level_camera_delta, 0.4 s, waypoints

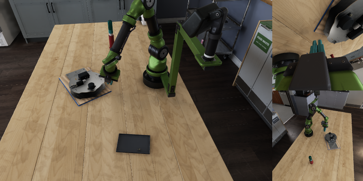R -147 671 851, -13 89 44, -96 -22 18, 6. Camera 765, 0 65 76, 100 0 0

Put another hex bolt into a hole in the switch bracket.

R484491517482460470494
